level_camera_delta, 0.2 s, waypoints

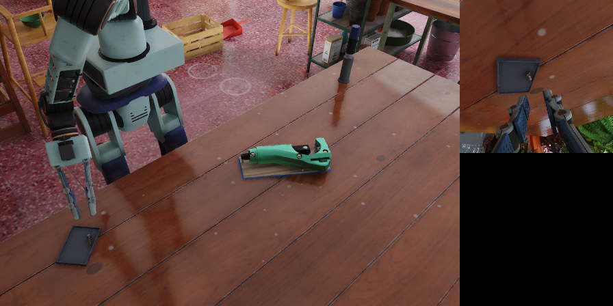R -370 792 653, 24 72 -65, 94 -1 34, 26. Base. Camera 880, 0 68 74, 100 0 0

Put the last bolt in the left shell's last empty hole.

R496521495496499499500 B500500500
